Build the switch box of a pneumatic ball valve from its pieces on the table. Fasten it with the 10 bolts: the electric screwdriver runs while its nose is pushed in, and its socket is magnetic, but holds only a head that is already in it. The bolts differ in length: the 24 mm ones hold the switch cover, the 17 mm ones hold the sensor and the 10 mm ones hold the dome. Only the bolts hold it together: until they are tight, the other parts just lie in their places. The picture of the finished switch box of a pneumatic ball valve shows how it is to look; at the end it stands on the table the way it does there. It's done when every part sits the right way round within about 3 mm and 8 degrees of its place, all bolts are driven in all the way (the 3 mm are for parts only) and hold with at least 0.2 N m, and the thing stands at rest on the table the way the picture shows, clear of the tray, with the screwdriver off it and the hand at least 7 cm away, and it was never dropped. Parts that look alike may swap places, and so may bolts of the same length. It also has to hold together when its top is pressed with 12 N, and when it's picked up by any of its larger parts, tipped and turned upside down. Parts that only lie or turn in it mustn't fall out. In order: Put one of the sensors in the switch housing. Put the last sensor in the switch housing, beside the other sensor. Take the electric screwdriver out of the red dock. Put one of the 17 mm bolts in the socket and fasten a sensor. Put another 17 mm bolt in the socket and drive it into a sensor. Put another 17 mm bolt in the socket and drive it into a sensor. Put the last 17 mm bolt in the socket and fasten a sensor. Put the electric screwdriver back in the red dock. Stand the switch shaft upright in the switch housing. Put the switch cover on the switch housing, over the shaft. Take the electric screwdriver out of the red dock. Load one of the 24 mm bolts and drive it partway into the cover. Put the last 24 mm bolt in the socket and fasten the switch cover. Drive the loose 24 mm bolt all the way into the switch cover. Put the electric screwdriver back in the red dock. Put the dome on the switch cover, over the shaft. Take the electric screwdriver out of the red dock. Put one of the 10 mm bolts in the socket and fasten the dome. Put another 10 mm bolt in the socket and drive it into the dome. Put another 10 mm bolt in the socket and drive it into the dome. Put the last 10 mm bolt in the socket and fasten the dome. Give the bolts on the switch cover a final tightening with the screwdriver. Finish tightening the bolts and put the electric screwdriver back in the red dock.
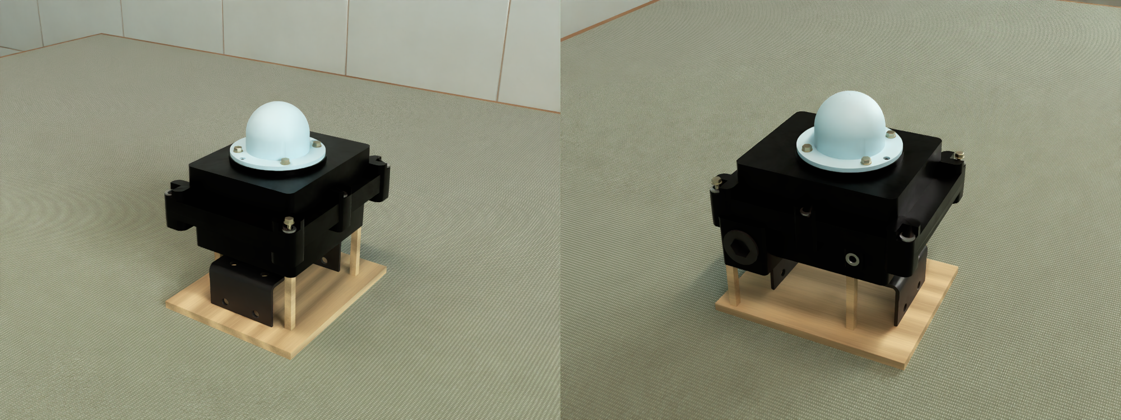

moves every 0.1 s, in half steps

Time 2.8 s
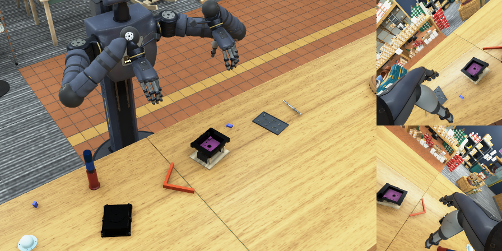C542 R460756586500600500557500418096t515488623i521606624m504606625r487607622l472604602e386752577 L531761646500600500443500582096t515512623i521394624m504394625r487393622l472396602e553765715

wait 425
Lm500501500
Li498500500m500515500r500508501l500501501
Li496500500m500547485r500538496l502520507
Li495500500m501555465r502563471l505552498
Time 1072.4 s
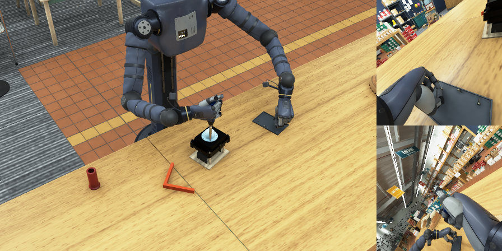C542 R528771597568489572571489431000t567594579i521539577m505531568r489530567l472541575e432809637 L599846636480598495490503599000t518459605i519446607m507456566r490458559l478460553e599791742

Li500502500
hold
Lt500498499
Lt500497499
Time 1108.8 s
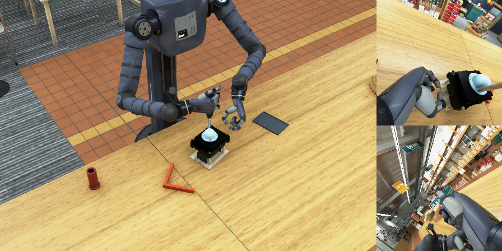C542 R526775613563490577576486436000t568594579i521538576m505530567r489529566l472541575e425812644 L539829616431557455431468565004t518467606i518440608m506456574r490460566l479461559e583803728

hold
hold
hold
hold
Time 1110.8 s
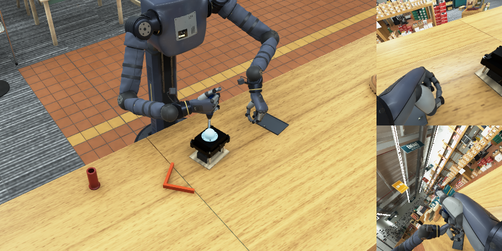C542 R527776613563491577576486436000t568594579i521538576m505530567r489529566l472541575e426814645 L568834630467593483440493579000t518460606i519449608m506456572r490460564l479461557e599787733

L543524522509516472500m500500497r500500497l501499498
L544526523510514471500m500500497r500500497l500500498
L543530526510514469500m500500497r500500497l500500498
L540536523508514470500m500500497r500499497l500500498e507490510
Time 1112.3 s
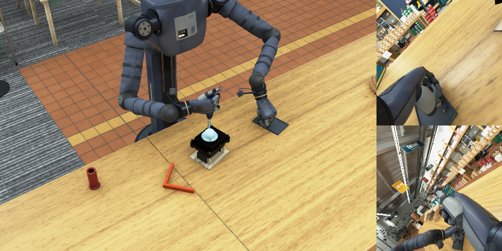C542 R527776613563491577576486436000t568594579i521538576m506530566r489529565l472540574e426814645 L584849639501600497455503589000t518460606i519449608m507456564r490458557l478459552e600786736

R497494493
R497476495
R498472496
R496472497
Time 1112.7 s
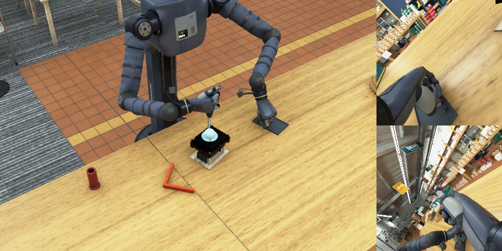C542 R526772612563488577576487436000t568594579i521538576m506530566r489529565l472540574e426813644 L584849638501600498455503589000t518460606i519449608m507456564r490458557l478459552e600786736

R498484501
hold
hold
hold
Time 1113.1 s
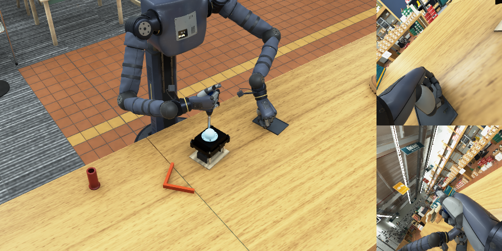C542 R526770612563488577576487436000t568594579i521538576m506530566r489529565l472540574e426812643 L584849638501600498455503589000t518460606i519449608m507456564r490458557l478459552e600786736

hold
hold
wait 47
L501500502t501494498i501506497
L504504503499500498500t501494497m500499499r500499499l500500499
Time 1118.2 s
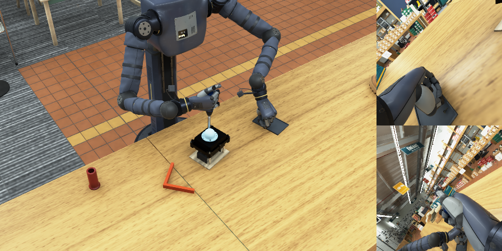C542 R526770612563488577576487436000t568594579i521538576m506530566r489529565l472540574e426812643 L584849638501600498455503589000t518460606i519450607m507456564r490458557l478459552e600786736

L506506504
L512502506m500499499r500499499
L512500506t501494497m500500499
L512500506
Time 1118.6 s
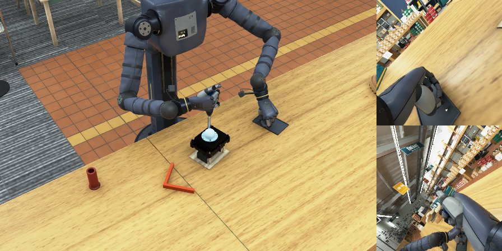C542 R526770612563488577576487436000t568594579i521538576m506530566r489529565l472540574e426812643 L586850639502600497455503589000t518460606i519450607m507455563r490457556l478459551e601786738

L510502506l500499500
L510504506
L509504505
L509504505
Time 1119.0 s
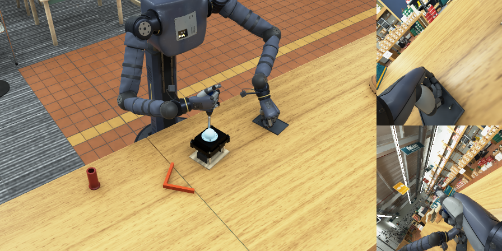C542 R526770612563488577576487436000t568594579i521538576m506530566r489529565l472540574e426812643 L589851640502600497455503589000t518460606i519450607m507455563r490457556l478458551e601785739

L509502505
L510502506
L510502506
L512502506
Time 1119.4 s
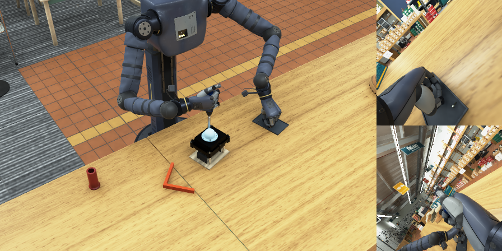C542 R526770612563488577576487436000t568594579i521538576m506530566r489529565l472540574e426812643 L591851641502600497455503589000t518460606i519450607m507455563r490457556l478458551e602785740

L512500506
L509496505
L504488503
R500498500 L498480501
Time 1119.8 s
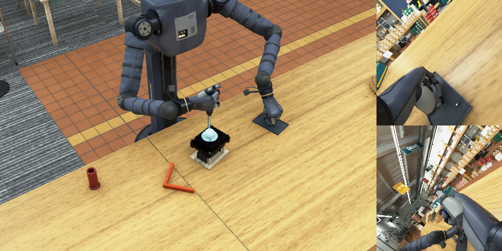C542 R526770612563488577576487436000t568594579i521538576m506530566r489529565l472540574e426812643 L592849642502600497454503589000t518460606i519450607m507455563r490457556l478458551e603784742

L496482500
L498490501
hold
hold
hold
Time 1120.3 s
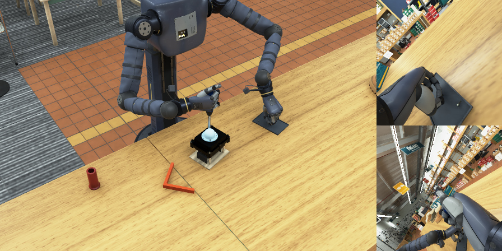C542 R526770612563488577576487436000t568594579i521538576m506530566r489529565l472540574e426812643 L592848642502600497455503589000t518460606i519450607m507455563r490457556l478458551e603783742

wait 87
L498492501498498501500t501495497i501504497m500500501l501501500
L495480503500494500500t500499499i500499499m500502503r500502504l501502502e505490497
L486476509503486501500t500503500i499493500m500501507r500504505l501502506
L477478513504474503500t500505501i499492501r500502505l501502507
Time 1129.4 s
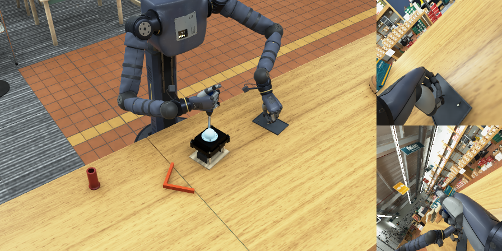C542 R526770612563488577576487436000t568594579i521538576m506530566r489529565l472540574e426812643 L590844643502600498450503586000t518460606i519447607m507457566r490459559l479460554e604782741

L469486515504468505500m500500505
L466496516504464505500t500503500r500500502l500501503
L465506519506464504500m499500505r500500502l500500502
L469512519506466504500r500500502
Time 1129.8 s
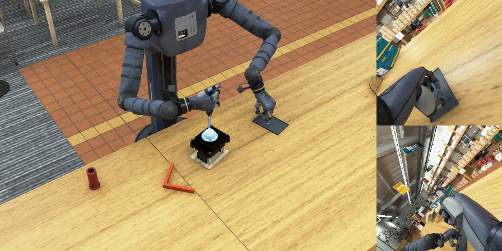C542 R526770612563488577576487436000t568594579i521538576m506530566r489529565l472540574e426812643 L583843647498600501429498570001t518465606i518441608m507457572r490460563l479461559e601786738

L476518514504474505500m500500502r500500502e484516481
L485528505503486501500m500500501r500500502
L495526503r500500502
L496514502
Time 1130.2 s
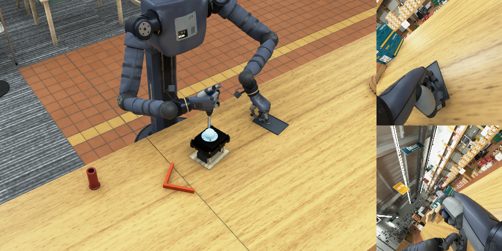C542 R526770612563488577576487436000t568594579i521538576m506530566r489529565l472540574e426812643 L580848648497600503421496561001t518465606i519441608m506457574r490460566l479461560e598790735

L498502501500500500500
hold
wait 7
L501500502
L501506502501500502500
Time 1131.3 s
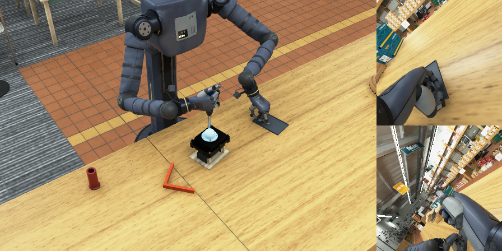C542 R526770612563488577576487436000t568594579i521538576m506530566r489529565l472540574e426812643 L579849649497600503421496561001t518465606i519441608m506457575r490460566l479461560e598790735

L502512504
L502514504501502502500
L499510503
L498506501
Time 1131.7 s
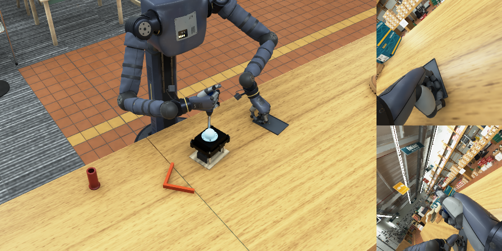C542 R526770612563488577576487436000t568594579i521538576m506530566r489529565l472540574e426812643 L580851649495600503421494561001t518465606i519441608m506457575r490460566l479461560e597791736

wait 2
Lt500498500i500502500
Lt500498499i500502499m500500499r500500499l500500499
Lt500496498i500504498m500500497r500500497l500500497
Lt501495497i501505497l501500497
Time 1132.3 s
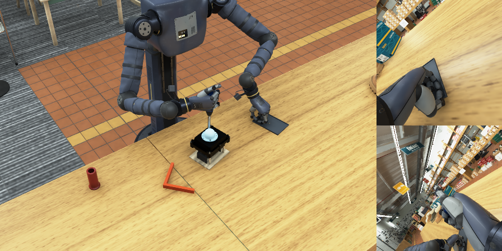C542 R526770612563488577576487436000t568594579i521538576m506530566r489529565l472540574e426812643 L580852649495600503421494561000t518462605i519444606m506457572r490460564l479461558e597791736

Lm500500497r500500497
L505498497499500498500t500497499m500500497r500500497l501499498
L508498494497500495500i500503500m500500497l500500498
L510500493496500495500t500498500m500500497r500500497l500500498
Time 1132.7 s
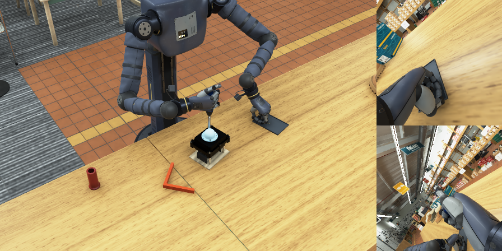C542 R526770612563488577576487436000t568594579i521538576m506530566r489529565l472540574e426812643 L581852648498600502421497562000t518460604i519446606m506457569r490460561l479460555e597791736

L510502493496500495500i500502500m500500497r500500497l500500498
L512500492496500495500t500498500m500500497l500499498
L510498493496500495500t500499500i500501500r500499498
L510498493496500495500t500500501i500500501m500499499r500498500
